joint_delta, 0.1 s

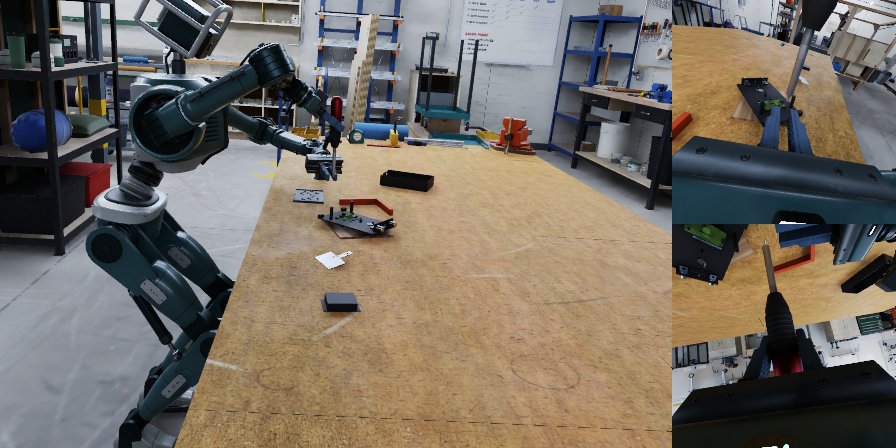R joints 122 17 -99 115 -116 77 -86, 477 26 262, 79 14 -60, -17 98 0, 34. L joints 51 55 -66 108 -42 28 -74, 465 57 107, 23 -96 -18, -97 -24 1, 12. Torso joints 263. Base. Camera 433 -1713 511, 3 95 -30, 100 -1 6

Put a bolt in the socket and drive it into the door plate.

R490570481553473485491466 L434493570480564553419500
